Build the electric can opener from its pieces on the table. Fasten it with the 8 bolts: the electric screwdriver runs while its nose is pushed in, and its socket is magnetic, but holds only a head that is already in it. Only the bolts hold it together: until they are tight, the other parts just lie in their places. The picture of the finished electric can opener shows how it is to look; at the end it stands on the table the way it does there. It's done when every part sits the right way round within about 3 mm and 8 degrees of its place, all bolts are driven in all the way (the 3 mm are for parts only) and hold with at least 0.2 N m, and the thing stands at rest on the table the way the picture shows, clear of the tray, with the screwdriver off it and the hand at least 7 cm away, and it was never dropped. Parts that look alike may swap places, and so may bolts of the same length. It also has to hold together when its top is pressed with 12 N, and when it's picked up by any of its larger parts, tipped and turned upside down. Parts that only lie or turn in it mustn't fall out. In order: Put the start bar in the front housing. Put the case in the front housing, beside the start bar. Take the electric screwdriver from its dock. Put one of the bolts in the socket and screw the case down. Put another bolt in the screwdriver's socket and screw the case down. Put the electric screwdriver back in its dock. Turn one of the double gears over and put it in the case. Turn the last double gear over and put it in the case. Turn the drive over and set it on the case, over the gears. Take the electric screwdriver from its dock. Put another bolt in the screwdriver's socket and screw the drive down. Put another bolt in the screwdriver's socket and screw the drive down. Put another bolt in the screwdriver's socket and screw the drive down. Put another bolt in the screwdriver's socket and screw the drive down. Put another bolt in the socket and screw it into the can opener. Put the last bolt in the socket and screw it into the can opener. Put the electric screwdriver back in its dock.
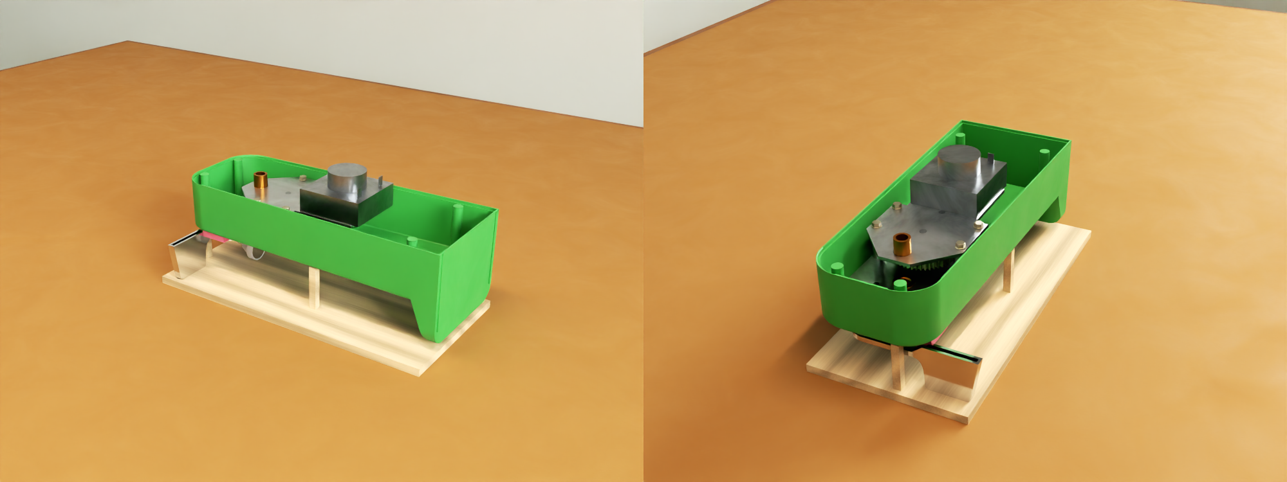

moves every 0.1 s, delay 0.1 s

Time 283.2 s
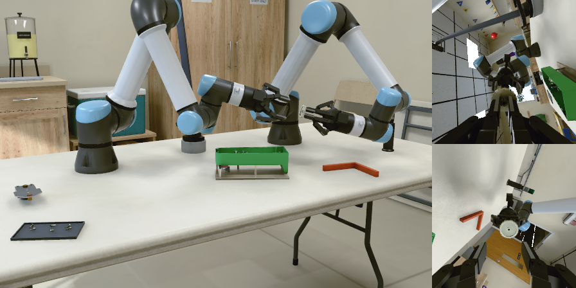C512 R563554664595530507524413543058 L581558668404471494475591468012

R503501500 L498503497502500501500
hold
hold
hold
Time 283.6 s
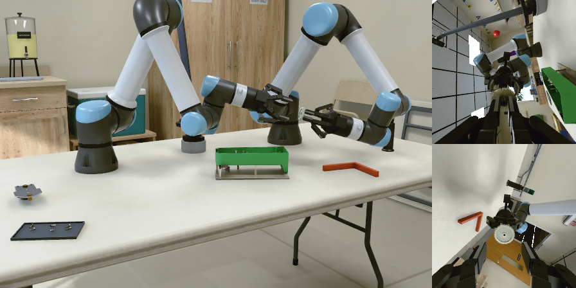C512 R564554664595530507524413543058 L580559667405471493474591469012

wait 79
R503501500
R510503501
R516505503
R517506503500500499500
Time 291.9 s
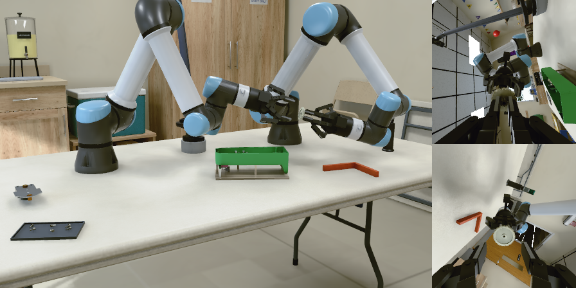C512 R568555665595530508524413543058 L580559667405471493474591469012

R516505501
R513505500
R509503501
hold
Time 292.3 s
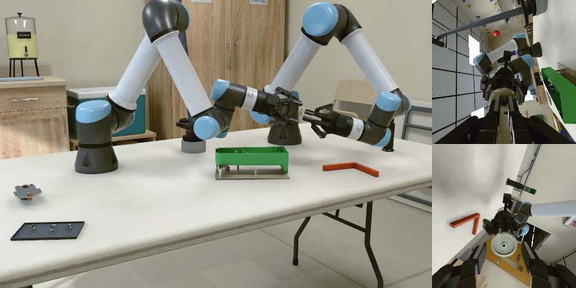C512 R573557665595529507523413543058 L580559667405471493474591469012

R501500500500500500460
R500499500500500500460
R500499500500500500460
R500500500500500500490
